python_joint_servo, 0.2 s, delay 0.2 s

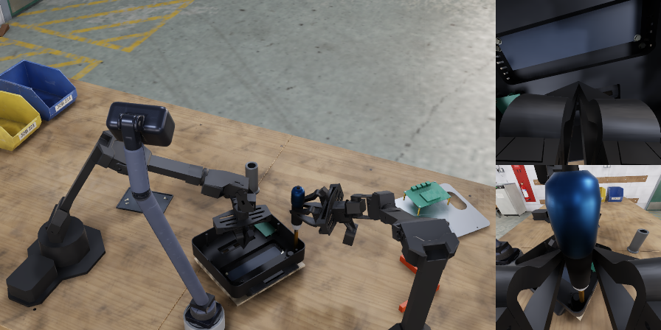R joints 33 -5 128 88 57 60, 283 -124 201, -8 94 -32, 100 10 3, 29. L joints 68 33 75 0 73 113, 244 11 53, 0 2 -100, -71 71 1, 0. Camera -810 -521 1282, 70 34 -63, 42 -91 -2
right.servo_j([0.571, -0.084, 2.237, 1.539, 0.994, 1.051])
right.gripper.move(0.029)
left.servo_j([1.190, 0.568, 1.313, -0.001, 1.277, 1.977])
left.gripper.move(0.000)

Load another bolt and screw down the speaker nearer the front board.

right.servo_j([0.568, -0.072, 2.243, 1.550, 0.998, 1.030])
right.gripper.move(0.024)
